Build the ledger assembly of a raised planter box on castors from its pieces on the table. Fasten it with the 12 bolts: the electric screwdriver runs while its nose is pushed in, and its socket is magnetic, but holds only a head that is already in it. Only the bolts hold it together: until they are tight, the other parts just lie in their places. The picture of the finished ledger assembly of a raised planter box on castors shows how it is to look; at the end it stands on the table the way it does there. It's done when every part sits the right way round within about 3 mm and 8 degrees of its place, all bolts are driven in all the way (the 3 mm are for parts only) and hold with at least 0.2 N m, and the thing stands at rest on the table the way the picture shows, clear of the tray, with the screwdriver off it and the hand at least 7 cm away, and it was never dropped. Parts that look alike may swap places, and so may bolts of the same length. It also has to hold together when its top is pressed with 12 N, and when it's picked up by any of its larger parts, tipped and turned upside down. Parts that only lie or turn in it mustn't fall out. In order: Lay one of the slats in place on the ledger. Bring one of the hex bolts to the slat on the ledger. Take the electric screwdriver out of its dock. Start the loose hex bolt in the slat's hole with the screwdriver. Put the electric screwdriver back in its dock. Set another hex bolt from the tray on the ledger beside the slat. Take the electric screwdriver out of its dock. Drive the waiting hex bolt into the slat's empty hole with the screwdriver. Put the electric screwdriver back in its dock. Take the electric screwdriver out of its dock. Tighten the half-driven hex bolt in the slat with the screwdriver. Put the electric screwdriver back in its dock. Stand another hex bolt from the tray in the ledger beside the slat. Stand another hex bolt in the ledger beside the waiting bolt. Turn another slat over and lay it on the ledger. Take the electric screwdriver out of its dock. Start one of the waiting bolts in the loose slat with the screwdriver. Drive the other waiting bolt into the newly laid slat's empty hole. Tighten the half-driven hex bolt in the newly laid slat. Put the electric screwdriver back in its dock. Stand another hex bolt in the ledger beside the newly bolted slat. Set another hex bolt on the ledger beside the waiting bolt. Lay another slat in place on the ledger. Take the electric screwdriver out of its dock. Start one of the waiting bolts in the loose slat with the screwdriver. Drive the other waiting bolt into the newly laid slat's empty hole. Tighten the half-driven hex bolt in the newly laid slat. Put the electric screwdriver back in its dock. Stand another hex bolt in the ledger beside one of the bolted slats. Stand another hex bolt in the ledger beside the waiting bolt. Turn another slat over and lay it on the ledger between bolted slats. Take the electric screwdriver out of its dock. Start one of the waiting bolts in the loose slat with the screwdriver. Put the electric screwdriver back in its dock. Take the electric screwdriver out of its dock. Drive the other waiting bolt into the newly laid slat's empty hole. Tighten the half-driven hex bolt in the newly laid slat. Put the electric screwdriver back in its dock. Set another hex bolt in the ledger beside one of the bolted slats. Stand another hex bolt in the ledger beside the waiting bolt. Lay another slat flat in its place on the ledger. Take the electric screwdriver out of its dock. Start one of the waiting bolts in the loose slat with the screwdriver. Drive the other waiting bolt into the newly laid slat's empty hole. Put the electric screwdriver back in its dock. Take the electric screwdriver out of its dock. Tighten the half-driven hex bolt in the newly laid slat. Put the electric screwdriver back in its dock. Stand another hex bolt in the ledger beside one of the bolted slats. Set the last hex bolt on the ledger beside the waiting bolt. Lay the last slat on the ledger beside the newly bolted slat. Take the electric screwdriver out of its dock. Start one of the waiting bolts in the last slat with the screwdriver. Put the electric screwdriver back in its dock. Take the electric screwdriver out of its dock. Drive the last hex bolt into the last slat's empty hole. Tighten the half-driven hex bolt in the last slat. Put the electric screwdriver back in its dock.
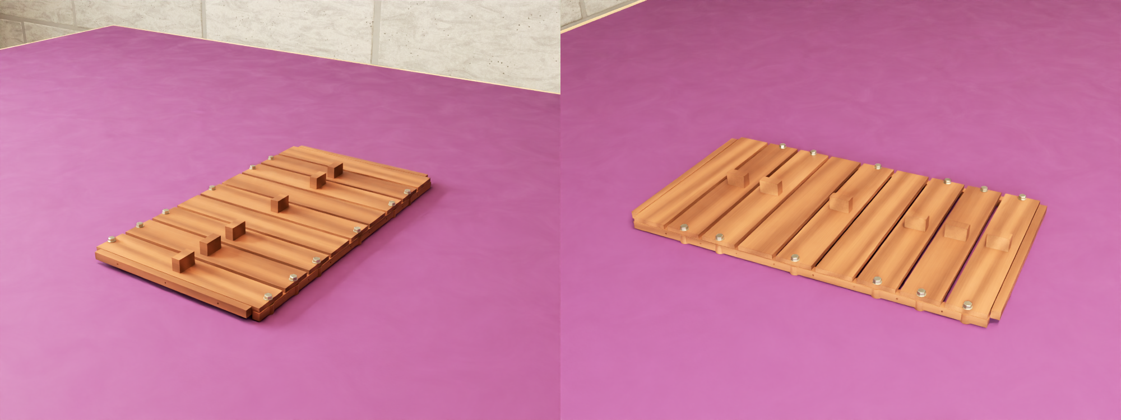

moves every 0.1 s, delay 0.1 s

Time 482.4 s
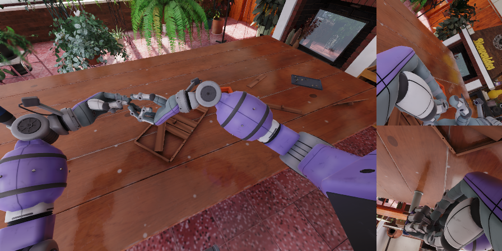C550 R462570339406468510466591476018t515530624i523563626m506563625r490540566e577577298 L457568339600498504504481402000t515459623i517448625m507455563r490456556e430586244 E477550

R528509500505496498500 L470502498500501504500t500511501i499488501m500501506r501503507
R524506502509494498500i500501500 L476502495501501509500t500510501r500501506
R517504504512491497500 L486502493501502514500i499494500m500500502
R514502505514489496500 L493502491501502518500m500500502r500500502
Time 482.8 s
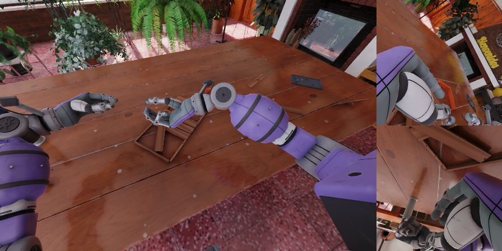C550 R474573338405469503469593481020t515530624i523564625m506564625r490540566e585575295 L445570337600504503504482402006t515468624i516438625m507456570r490460564e424583244 E477550

R513501506515489496500 L496502492502502518500m500500502
R513501506515489496500 L496503492502503518500m500500502
R512501506515489495500 L497503492502503518500m499500502
R512501506515490495500 L496503492502502518500m499500502
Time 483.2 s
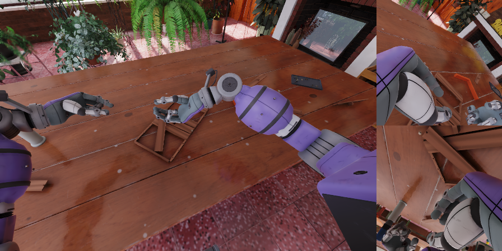C550 R479575340404476484476597495020t515530624i523564626m506564625r490540566e586572298 L442571334596527501505485401009t515471625i515436625m507456572r490460566e418579242 E477550

R513501505515489496500 L496503492501502518500
R513501505514489496500 L496502492501502518500m500500501
R513500506515489496500 L497503492502503519500
R512501506515489496500 L497504492502503518500
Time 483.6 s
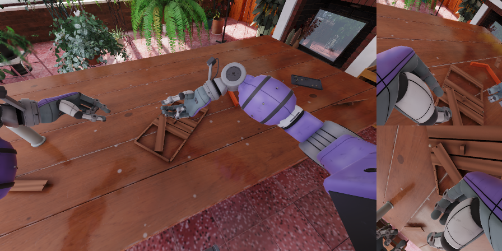C550 R485575341407488464482597514020t515530624i523564626m506564625r490540566e586569301 L440574331585552499506488401010t515471625i515436625m506457574r490460566e413577240 E477550

R512501505514490495500 L497503491502503518500
R513500505515489495500 L497503491502502519500
R513500505515489496500 L498504492502502518500
R512500506515489496500 L498505492501502518500
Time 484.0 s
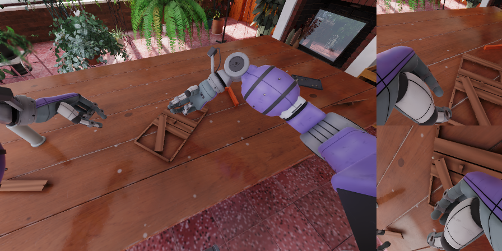C550 R492576343415505447484593534020t515530624i523564626m506564625r490540566e586565304 L438576326565576498504493400010t515471625i515436625m506457574r490460566e409574238 E477550

R512501505514489496500 L498504491501503518500
R512500504515489495500 L497504491501503518500
R511500503515490495500 L498505492502502518500
R511500503515490496500 L498505492502502518500
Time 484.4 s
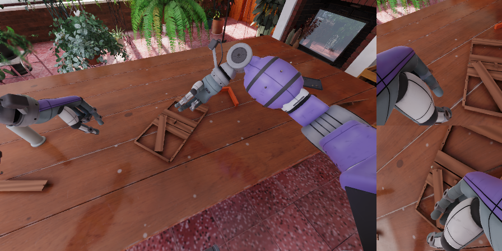C550 R497577345426523437483584552020t515530624i523564626m506564625r490540566e586561306 L436579323542591498502496400010t515471625i515436625m506457574r490460566e406571236 E477550

R512500504515489496500 L498505491501503518500
R512501504515489496500 L498505491501503518500
R512501504515489496500 L498505492502502517500
R511500503515489496500 L498504493502502514500
